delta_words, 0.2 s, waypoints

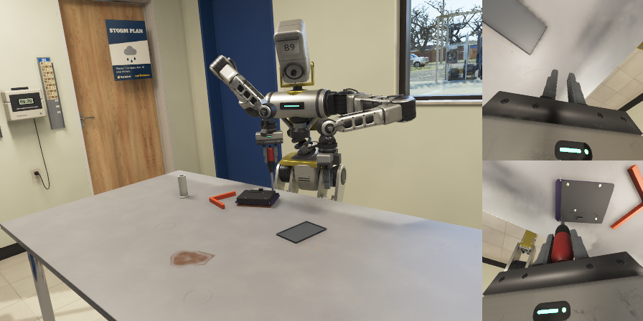R 96 369 1540, 0 100 0, -100 0 7, 30. L 281 416 1286, 0 100 0, 46 0 89, 20. Base. Camera 549, -2 23 97, 100 9 0

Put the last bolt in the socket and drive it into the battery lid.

R left 1 down 3 tipaway 0 close 30 L right 0 B500500500
